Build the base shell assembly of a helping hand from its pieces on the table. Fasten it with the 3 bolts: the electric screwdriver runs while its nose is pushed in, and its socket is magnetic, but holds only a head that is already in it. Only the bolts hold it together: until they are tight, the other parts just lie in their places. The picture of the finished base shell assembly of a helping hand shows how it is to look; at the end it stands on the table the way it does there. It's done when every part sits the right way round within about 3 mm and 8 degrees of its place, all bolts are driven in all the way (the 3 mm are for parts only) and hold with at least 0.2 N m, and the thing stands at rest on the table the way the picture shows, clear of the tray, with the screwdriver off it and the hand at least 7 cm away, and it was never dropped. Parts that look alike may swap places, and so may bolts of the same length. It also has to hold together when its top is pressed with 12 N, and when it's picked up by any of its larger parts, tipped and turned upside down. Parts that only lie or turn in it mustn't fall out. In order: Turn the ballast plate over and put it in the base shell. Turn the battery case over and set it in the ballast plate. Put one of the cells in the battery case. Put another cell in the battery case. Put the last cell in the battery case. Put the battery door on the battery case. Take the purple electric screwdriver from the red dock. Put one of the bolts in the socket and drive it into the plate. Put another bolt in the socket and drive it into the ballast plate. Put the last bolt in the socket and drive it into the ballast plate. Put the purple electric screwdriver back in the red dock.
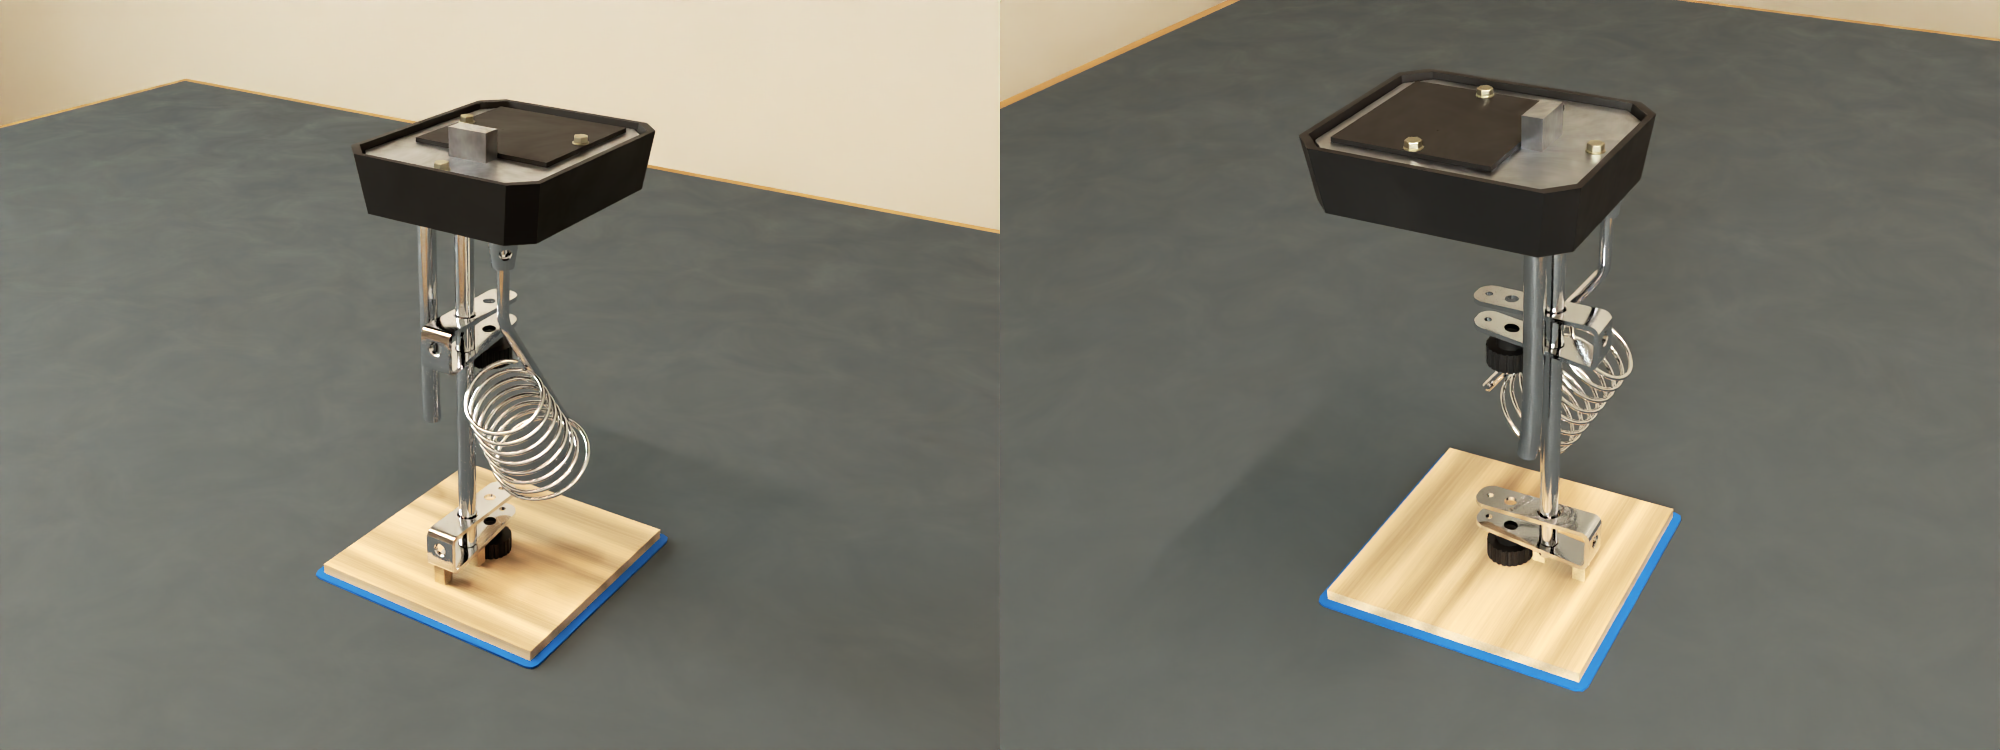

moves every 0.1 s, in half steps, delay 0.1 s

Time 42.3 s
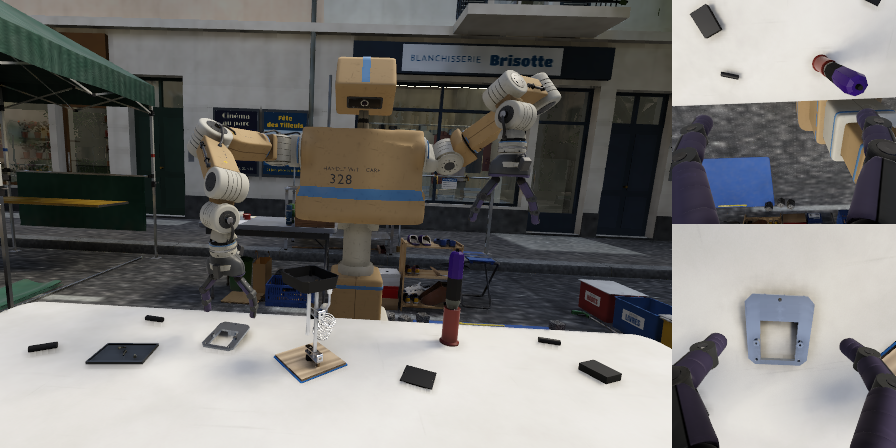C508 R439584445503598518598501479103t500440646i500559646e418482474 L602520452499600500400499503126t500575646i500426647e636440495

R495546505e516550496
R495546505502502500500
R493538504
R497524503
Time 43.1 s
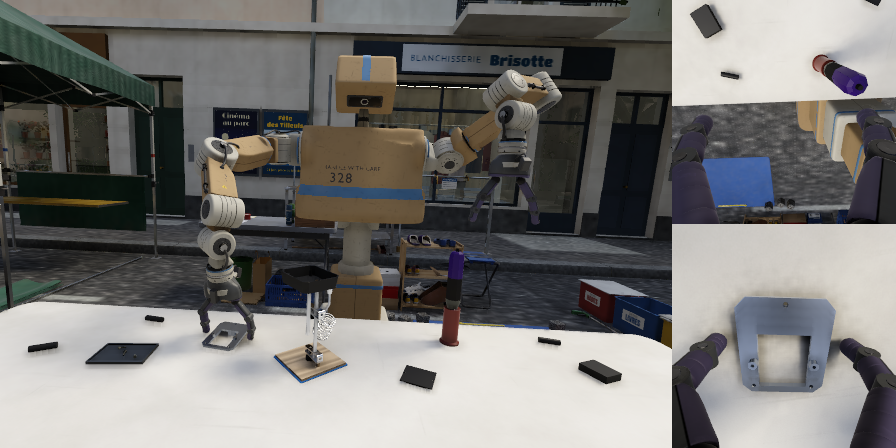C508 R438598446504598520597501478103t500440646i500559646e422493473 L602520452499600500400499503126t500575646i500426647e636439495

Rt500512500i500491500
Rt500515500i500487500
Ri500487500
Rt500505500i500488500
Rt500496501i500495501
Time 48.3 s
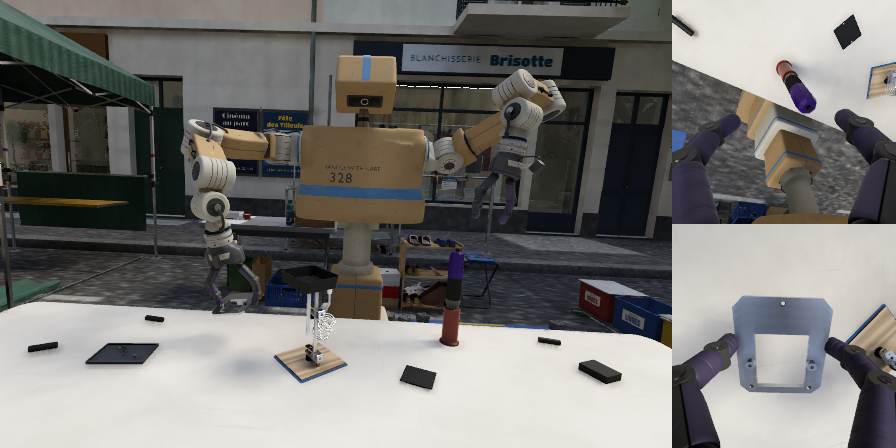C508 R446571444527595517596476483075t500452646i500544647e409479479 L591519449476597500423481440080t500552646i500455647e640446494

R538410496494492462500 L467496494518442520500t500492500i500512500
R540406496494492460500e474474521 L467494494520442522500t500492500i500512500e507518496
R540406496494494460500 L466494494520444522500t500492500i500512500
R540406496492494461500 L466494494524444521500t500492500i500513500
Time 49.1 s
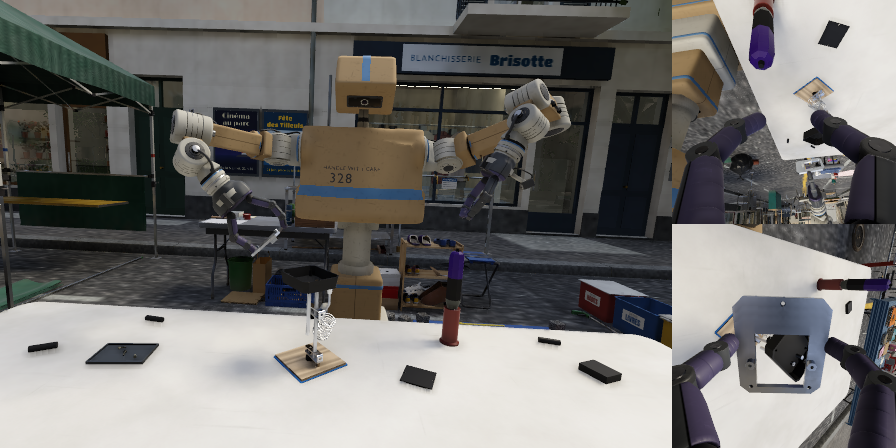C508 R464534441571570511571429497075t500452646i500544647e399473488 L578518446449586501495498400037t500531647i500477647e644455493

R545410497488498462500 L468494496537450522500t500491497i500516495
R550424493486500462500 L468496496538452521500t500483493i500527488
R560438491486500460500e495530503 L467496494538454521500t500479492i500530485
R572460490486500462500 L467496494538456521500t500502503i500488504
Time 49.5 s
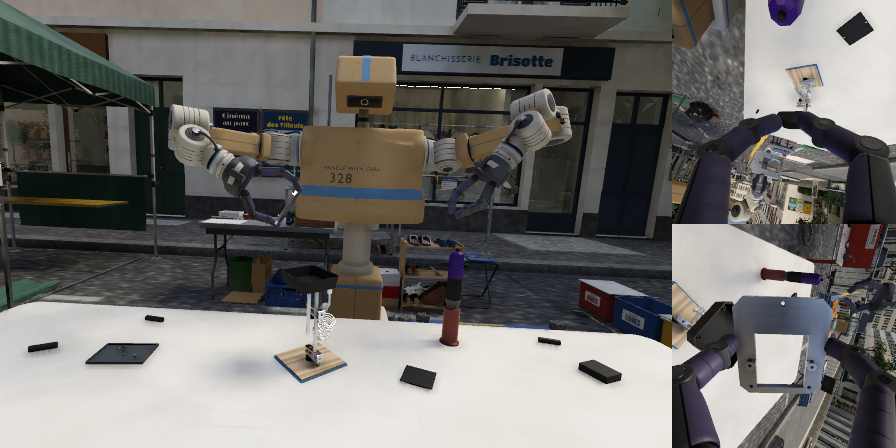C508 R475516439587549506548413506075t500451646i500544647e395476492 L570517445436577502530527408003t500515642i500496640e646461492

R585478486484502463500 L467496494542456520500t500509505
R595492486484502461500 L467496494546456519500i500480508
R597498485484504461500 L467494494546458519500
R590502487485506465500 L467496494547462521500
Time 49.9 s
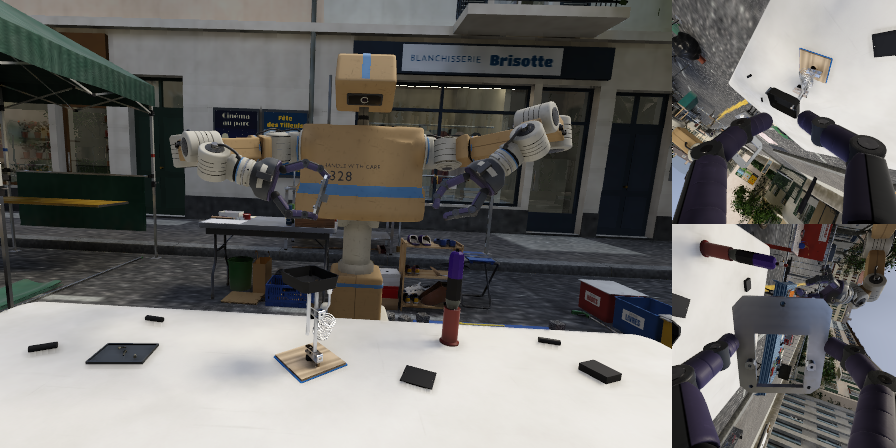C508 R494511435597523502523404516075t500451646i500544647e398487489 L562517443425566503550559436023t500521646i500481646e646467490

R579502488486506470500 L467496494549464521500
R562502490490506476500 L466494494551466520500
R542502495494504483500 L466494496551468520500
R523500500 L464496497552470520500
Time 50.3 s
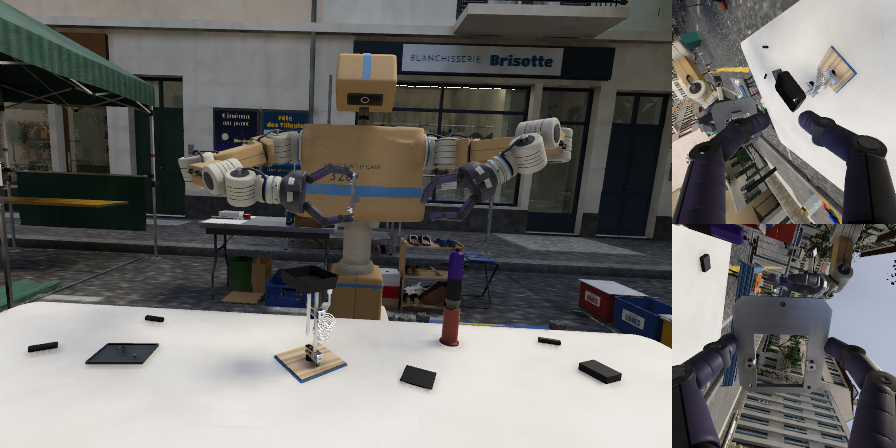C508 R510511432600503498504403524075t500451646i500543647e406500485 L555516441415553504551583478025t500521646i500479647e646474488

L466496494552472520500
L464496495555474521500
R499498502 L464496495557476521500
L466496494556478519500e486534487
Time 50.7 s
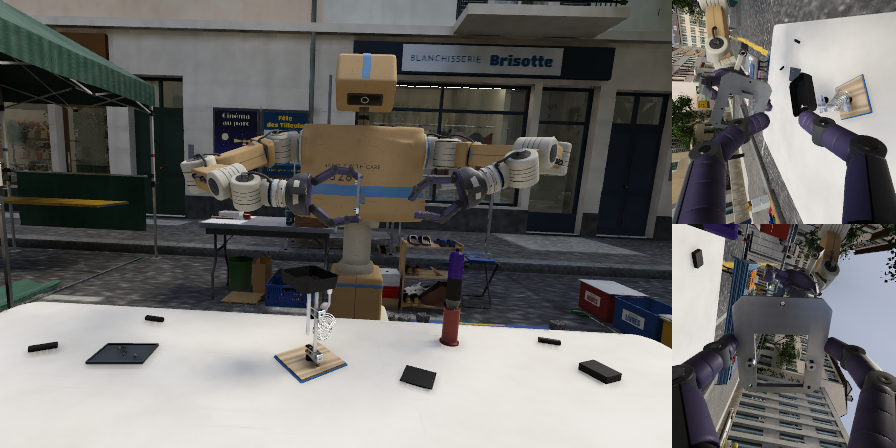C508 R512511432600501497502403525075t500451646i500543647e408502485 L547515440408538504538589524025t500521646i500479647e644482486

R500498502500500498500e500498494 L466494494557480521500
L466494494557484521500
L466494494559486520500
R499496504 L464496495561488520500
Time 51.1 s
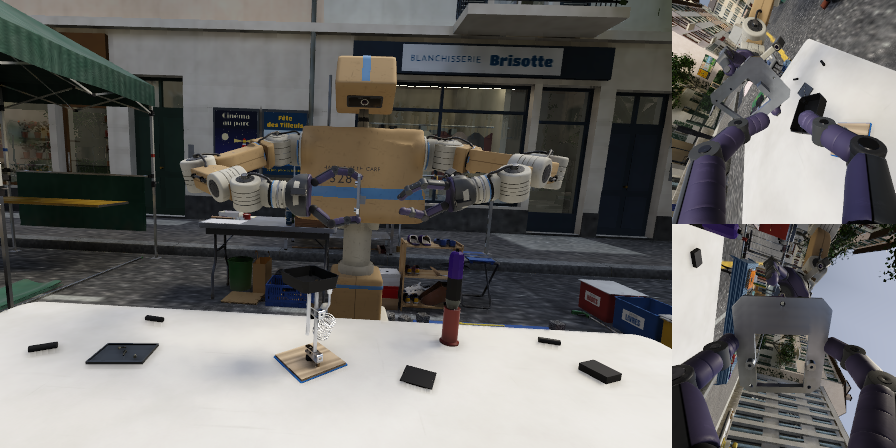C508 R512512432600501497501403525075t500451646i500543647e408502484 L539514438403522505520574565025t500521646i500479647e642491484

L466496494561490520500
L468496496556492519500
L472496497548494517500e475534492
L479496497536496513500
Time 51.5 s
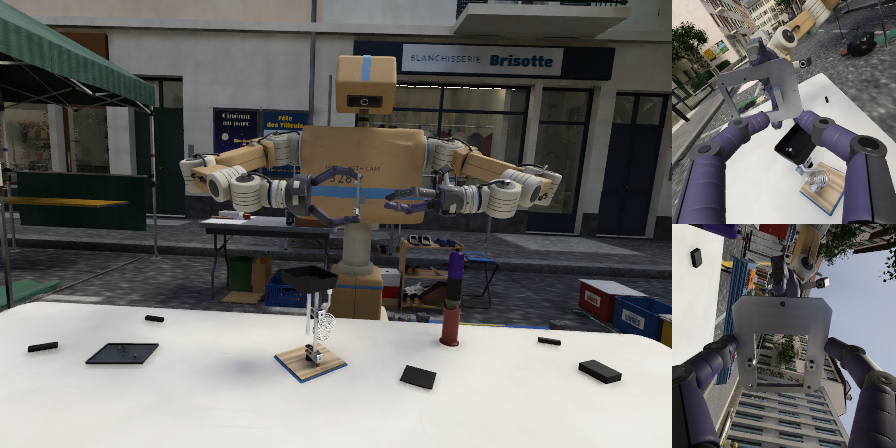C508 R512512432600501497501403525075t500451646i500543647e407502484 L532513437400506505507541591025t500521646i500479647e636501483

L484498500525498508500
L492498502514500505500
hold
hold
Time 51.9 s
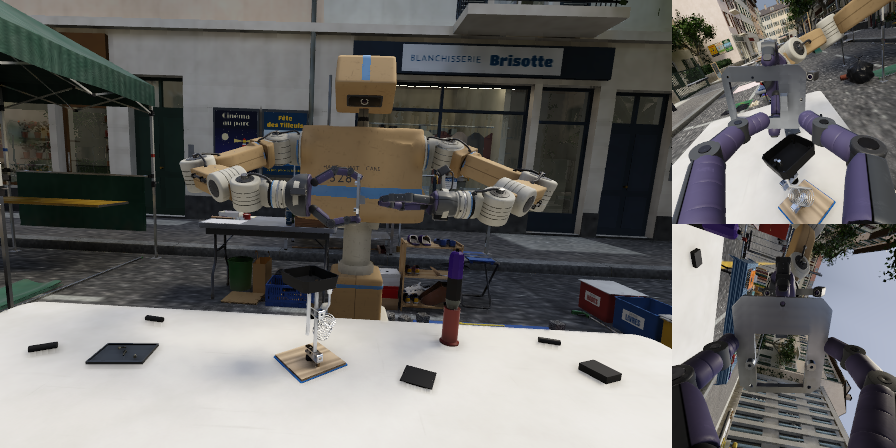C508 R512512432600501497501403525075t500451646i500543647e408502484 L529512436400500505504525597025t500521646i500479647e633505482

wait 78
Ri500457486
hold
hold
Rt500532496i500458487
hold
hold
hold
hold
hold
hold
hold
hold
hold
hold
hold
hold
hold
hold
hold
hold
hold
hold
hold
hold
hold
hold
hold
hold
hold
hold
hold
hold
hold
hold
hold
hold
hold
hold
hold
hold
hold
hold
hold
hold
hold
hold
hold
hold
hold
hold
hold
hold
hold
hold
hold
hold
hold
hold
hold
hold
hold
hold
hold
hold
hold
hold
hold
L497498503
L490498502
L482496503500502498500
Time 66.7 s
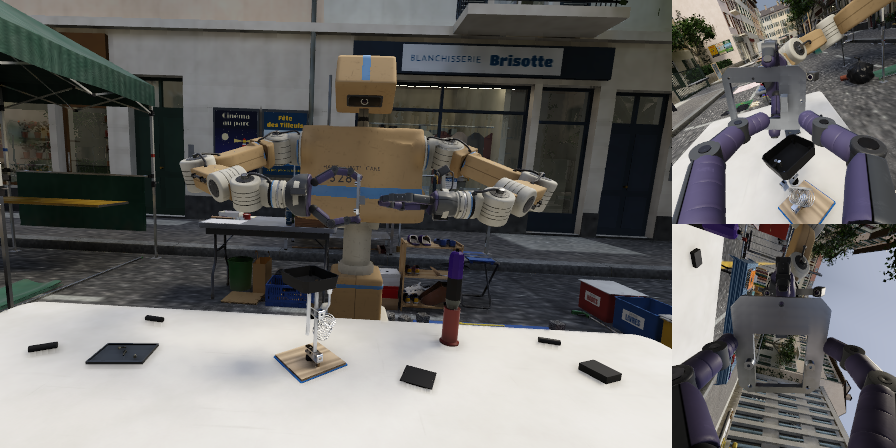C508 R512512432600501497501403525075t500450646i500543646e408502484 L529512436400500505504525597025t500521646i500479647e633505482

L472496503499504496500
L464498503500504498500
L464498505501504498500
L470496505
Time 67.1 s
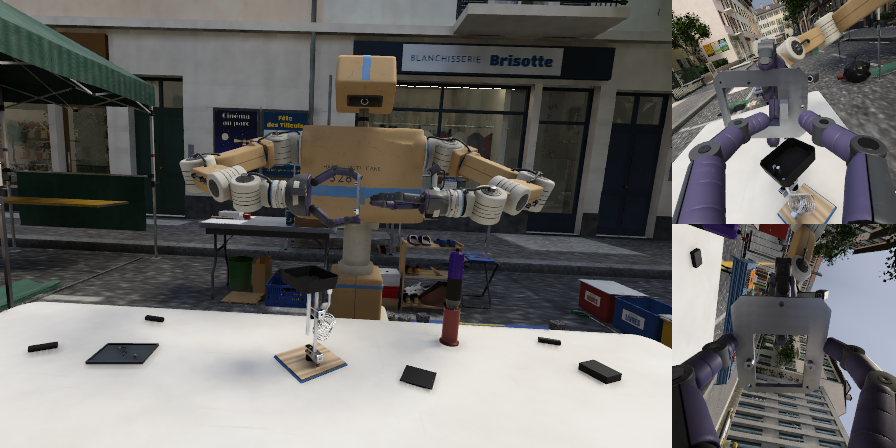C508 R512512432600501497501403525075t500450646i500543646e408502484 L523512436400501507507525596025t500521646i500479647e629505479

L481496505
L488498503
hold
hold
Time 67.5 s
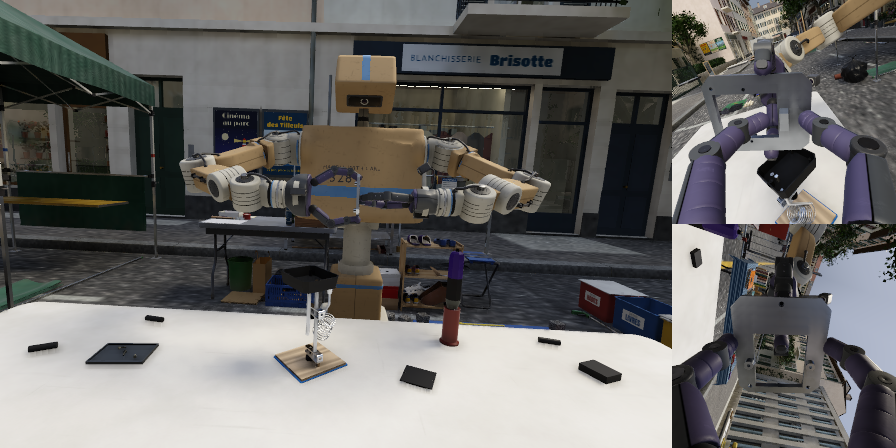C508 R512512432600501497501403525075t500450646i500543646e408502484 L518512436400502508508525597025t500521646i500479647e626505477

Lt500496500i500505500
hold
Lt500496500i500505500
Lt500496500i500505500
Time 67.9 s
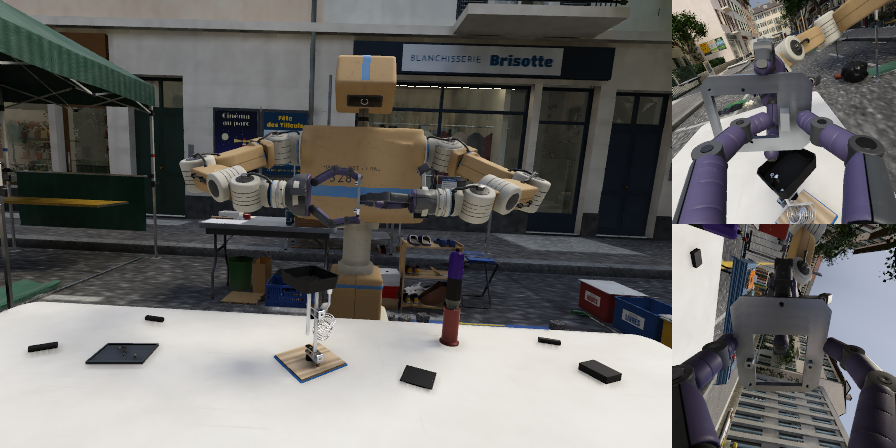C508 R512512432600501497501403525075t500450646i500543646e408502485 L518512436400502508508525597020t500519646i500482647e626505477

Lt500496500i500505500
Lt500496500i500505500
Lt500496500i500505500
Lt500496500i500505500
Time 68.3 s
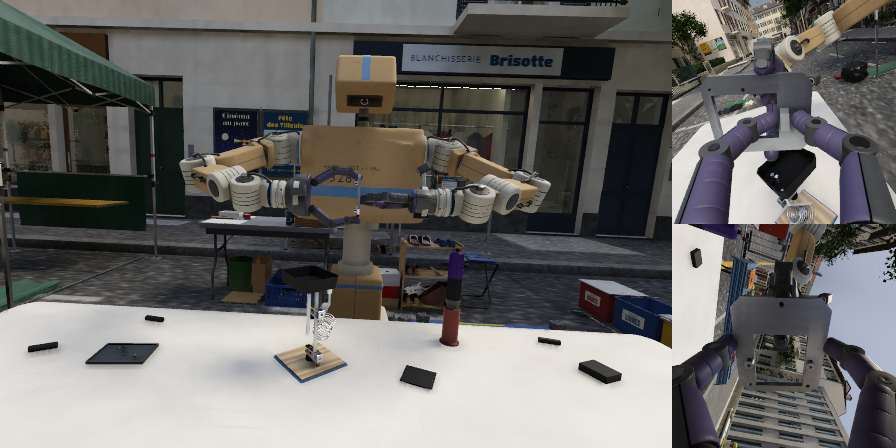C508 R512512432600501497501403525075t500450646i500543646e408502484 L518512436400502508508525597010t500514646i500488647e626505477

Lt500496500i500505500
Lt500496498i500507497
Lt500487493i500521489
Lt500478487i500533478
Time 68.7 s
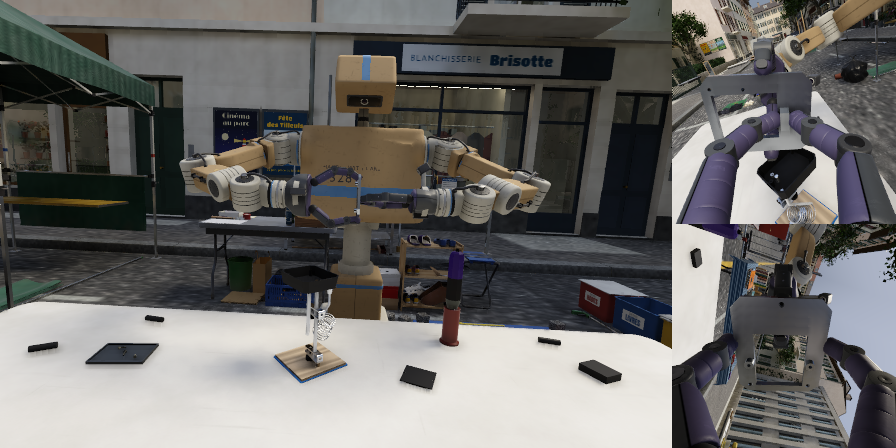C508 R512512432600501497501403525075t500450646i500543646e408502485 L518512436400502508508525597005t500512646i500490647e626505477

Lt500475486i500536476
hold
Li500535476
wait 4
Rt500529496i500462489
Rt500513500i500482498
Rt500499500i500501500
Rt500497500i500502500
Rt500496500i500504500
Rt500490500i500514500 Lt500477487
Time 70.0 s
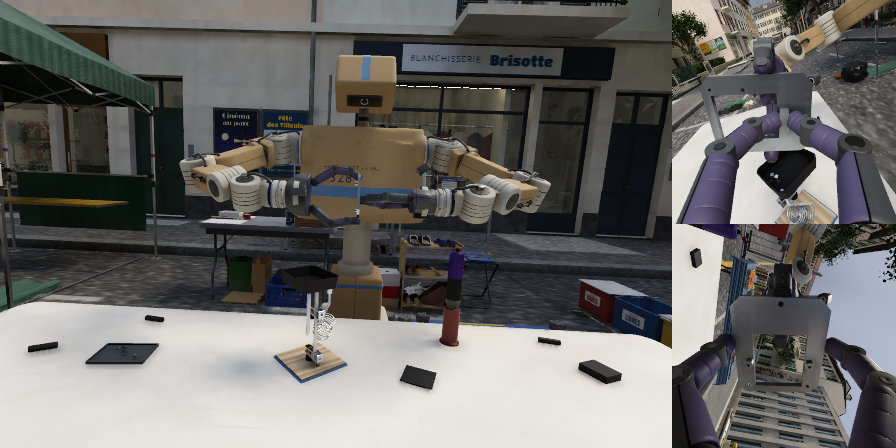C508 R512511432600500497501403525080t500448646i500544646e408502484 L518512436400502508508525597001t500510645i500492646e626505477

Rt500490500i500513500
Rt500496500i500509500
Rt500503500
hold
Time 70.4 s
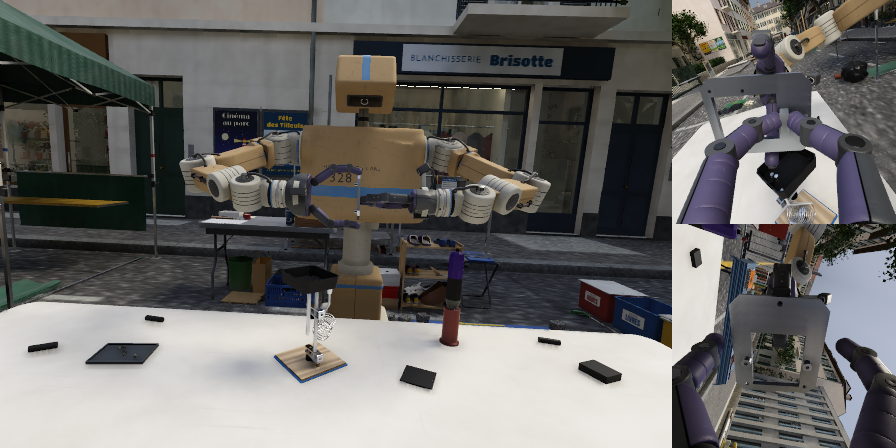C508 R512511432600501497501403525098t500442646i500557647e408502484 L518512436400502508508525597001t500510645i500492646e626505477

Rt500503500
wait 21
R492498502 L503496503
R480498503 L505496503
R463498507499500504500 L511496501498502499500
R443500511501500510500 L516496500495502497500
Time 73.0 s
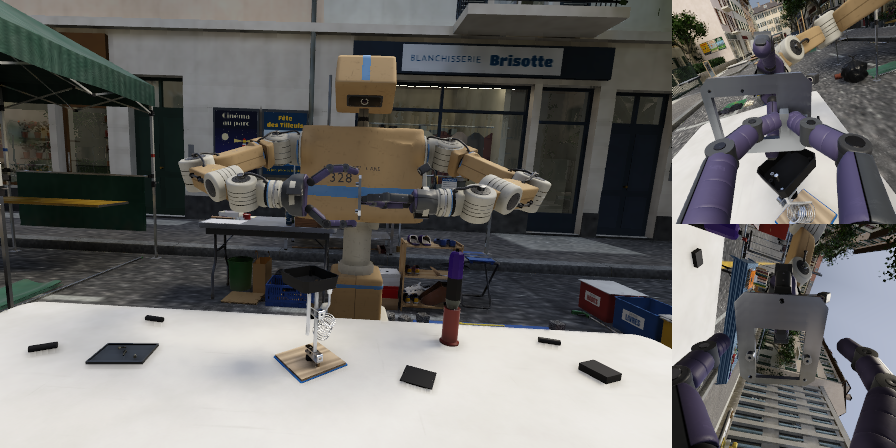C508 R509512432600501497502403525097t500443646i500557647e406502485 L519512436400502508508525596001t500510645i500492646e626505477

R428500516501500518500 L522500498486500493500
R417502523502500531500 L528502497476502486500
R413500531501498543500 L532502496463506478500
R412500535501498553500 L535506493454508473500
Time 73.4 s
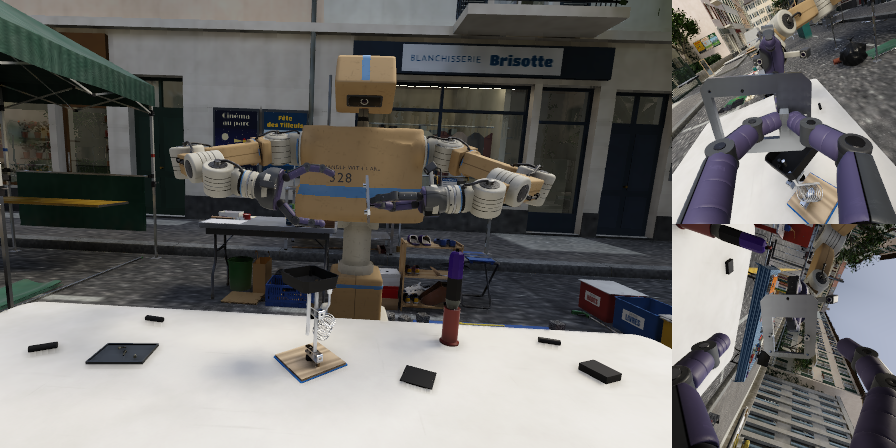C508 R492513436598519497519405525097t500443646i500557647e397494492 L524514435401512509513537592001t500510645i500492646e629501477

R418500535503498559500 L537508491451510469500
R418502535503498561500 L539508490448514466500
R418504535504498563500 L537510491448518466500e493422487
R416504536502498564500 L534510489450522465500
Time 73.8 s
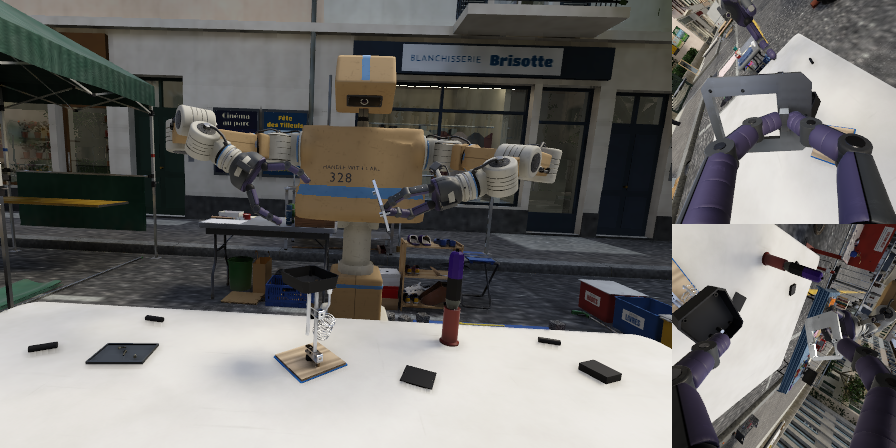C508 R473515443582557497556421523097t500443646i500557647e390477498 L532517433408538508532563570001t500510645i500492646e631487475

R418504535502498564500 L534508489452526465500
R421508537504498563500e525434494 L535510493454528466500
R421506537504498563500e530422496 L535508491456530466500e471436493
R421504537502500565500e537416499 L537510491458534463500
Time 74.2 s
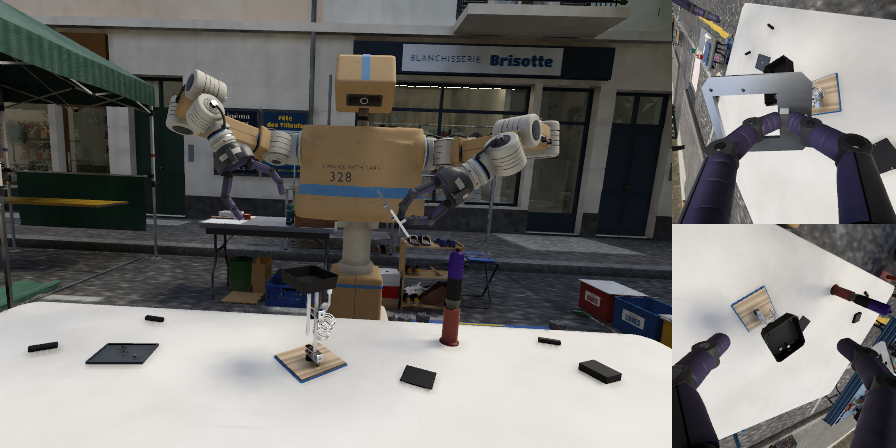C508 R453519450549587499585453522097t500443646i500557647e391462500 L540521430422562507560571536001t500510645i500492646e628473473

R426502533501500562500e541418498 L535506491460538465500
R432504532503500553500e541430498 L533510494462540466500i500536475
R446502524503500543500e538444496 L533510492464542466500
R465500517502498531500e534460495 L533510492468542465500
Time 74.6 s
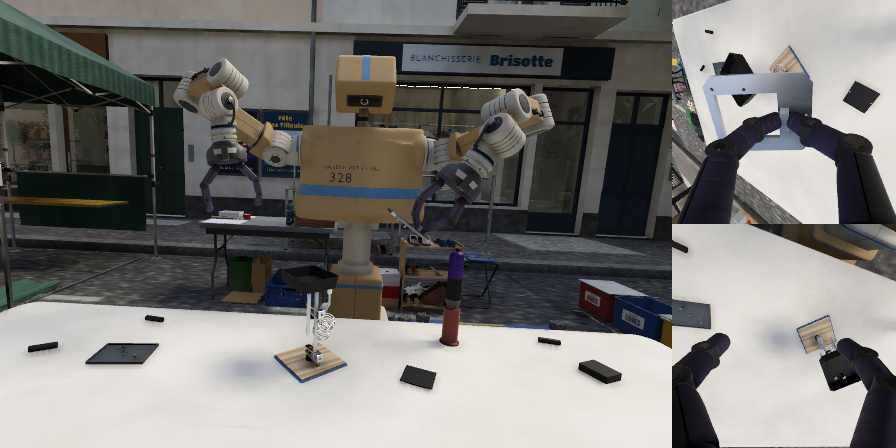C508 R436520457510599500597490522097t500443646i500557647e397446502 L549524427443582505582557495001t500510645i500492646e621459472

R480498509501498518500 L533510492472546464500
R491498506500500508500 L533512492476548463500
R499498504 L533512492478548464500
L533512492482550463500e432486491
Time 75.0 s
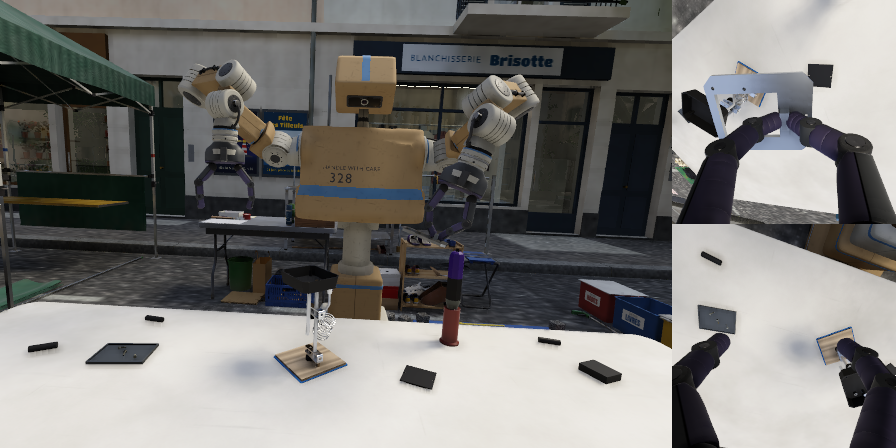C508 R432521458499600501598501522097t500443646i500557647e401441502 L557528424469595503585529456001t500510645i500492646e609449472

L531512494487548464500e433500488
L526510495490544469500e440506491
L522508496494536475500
L516506500495526481500e461510493
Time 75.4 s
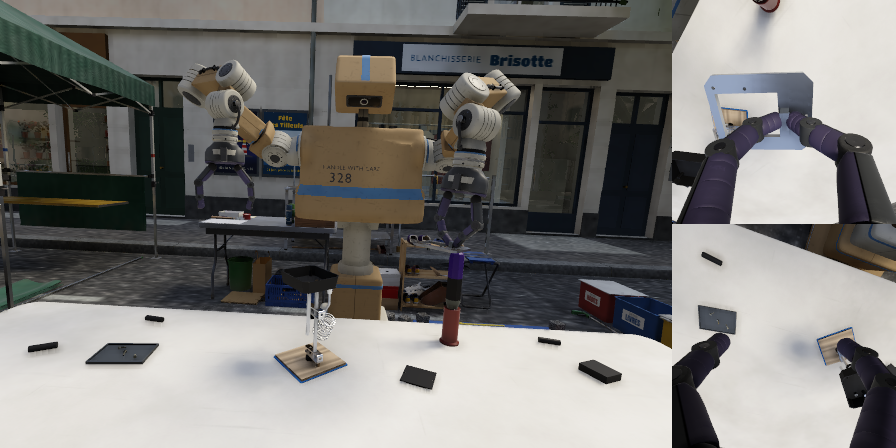C508 R432521458499600501598501522097t500443646i500557647e401441502 L564530421493600500568504427001t500510645i500492646e596447470

L509502502497514488500
hold
L503498503
hold
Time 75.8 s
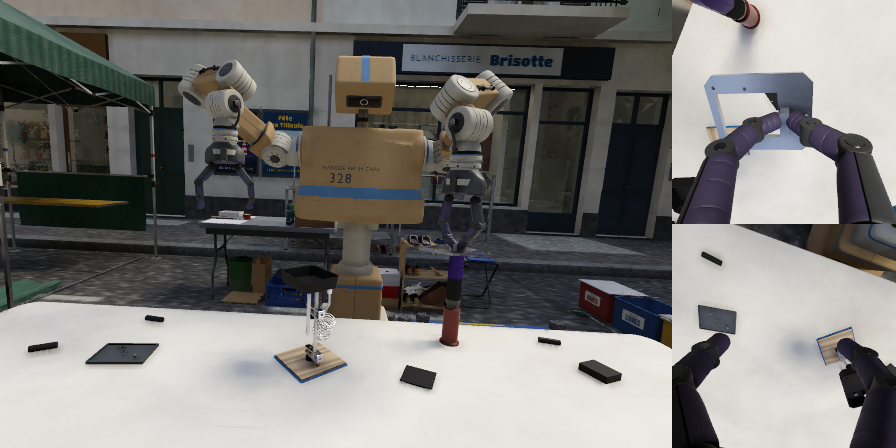C508 R432520458499600501598501522097t500443646i500557647e401441502 L565531421501600499561499421001t500510645i500492646e591447470

hold
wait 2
B500496500
B501487500
B502476500
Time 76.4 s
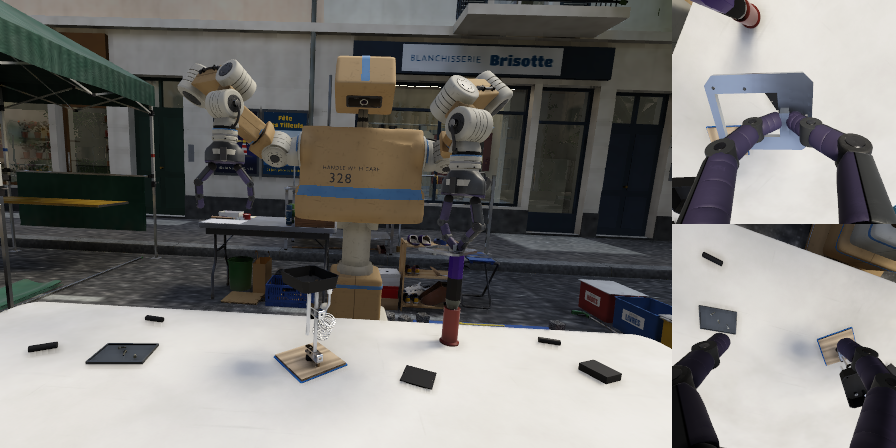C508 R431520458499600501598501522097t500443646i500557647e401441502 L565531421500600499562499421001t500510645i500492646e591448470

B502465500
B503455500
B504447501
B504441501
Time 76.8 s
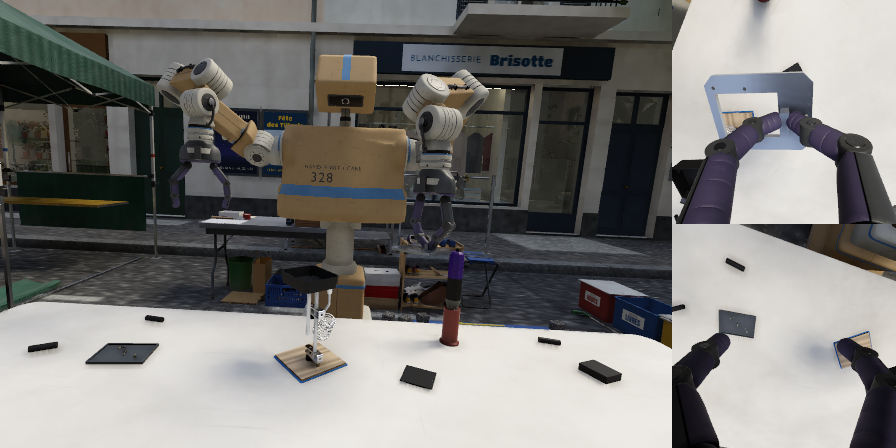C508 R414520458499600501598501522097t500443646i500557647e386441501 L547531420501600499562499421001t500510645i500492646e576448469

B504436500
B504435500
B504437500
B503440500
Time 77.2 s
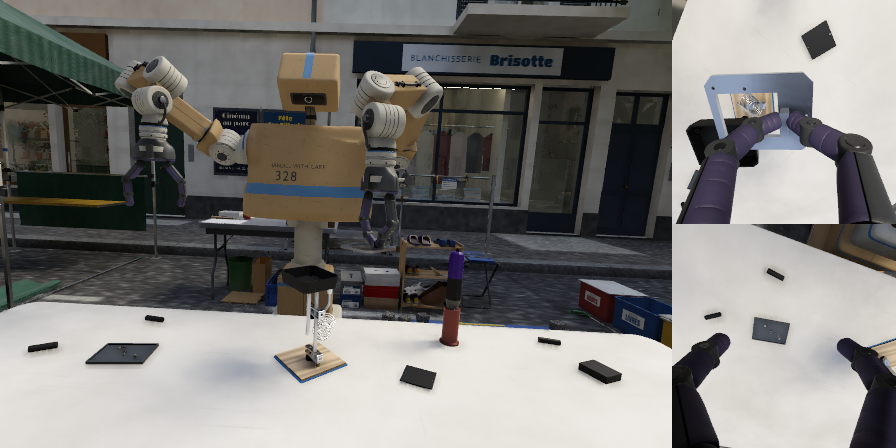C508 R386521456499600501597501522097t500443646i500557647e359441500 L520531419501600499562499421001t500510645i500492646e549448469

B503445500
B503452500
L505498503 B503461500
B502471500
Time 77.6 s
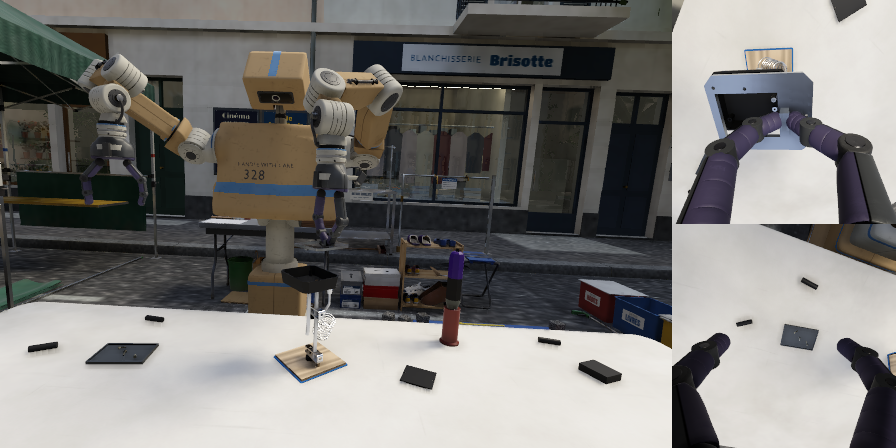C508 R363521456499600501597501522097t500443646i500557647e335441499 L497531419501600499562498421001t500510645i500492646e525448468

B501484500
hold
hold
hold
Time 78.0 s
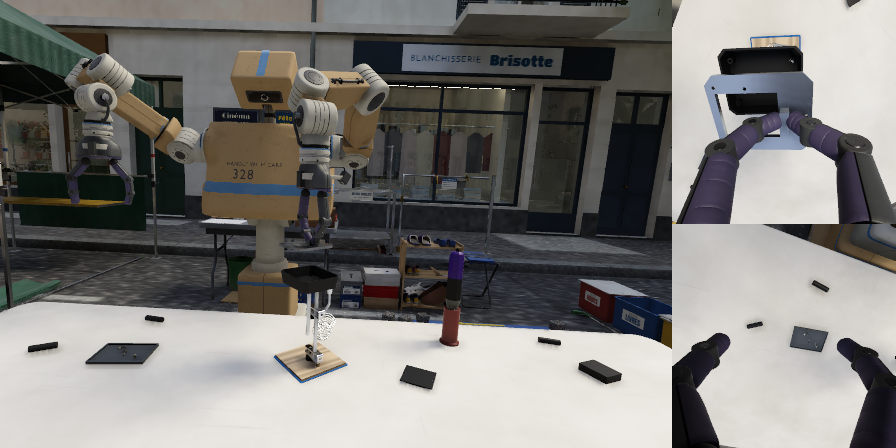C508 R358520456499600501597501522097t500443646i500557647e327441499 L491531418501600499562499421001t500510645i500492646e517448467

hold
hold
hold
hold
